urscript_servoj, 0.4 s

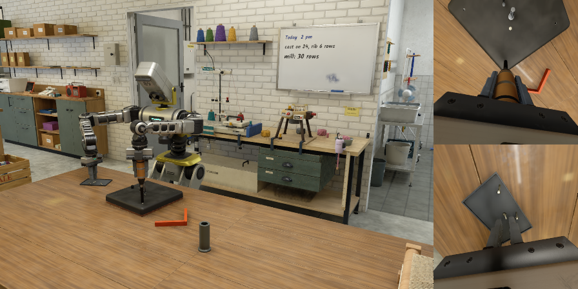R joints 84 45 -99 103 83 -78 146, 433 -188 37, 0 0 -100, 100 5 0, 15. L joints 97 41 -92 63 93 -95 56, 561 310 179, 0 0 -100, -55 83 0, 35. Torso joints 340. Base. Camera 1606 1366 666, -82 -52 -24, -54 84 0
servoj([1.4688, 0.7898, -1.7304, 1.8048, 1.4465, -1.3663, 2.5495]) # right
rq_move(220) # right
servoj([1.6944, 0.7073, -1.6049, 1.1001, 1.6272, -1.6520, 0.9810]) # left
rq_move(173) # left
set_torso([0.340])
set_base([0.000, 0.000, 0.0000])

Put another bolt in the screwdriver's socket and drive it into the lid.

servoj([1.4688, 0.7893, -1.7302, 1.8038, 1.4472, -1.3663, 2.5487]) # right
servoj([1.6848, 0.7170, -1.6018, 1.1098, 1.6301, -1.6433, 0.9813]) # left
rq_move(196) # left
set_base([0.000, 0.000, -0.0001])
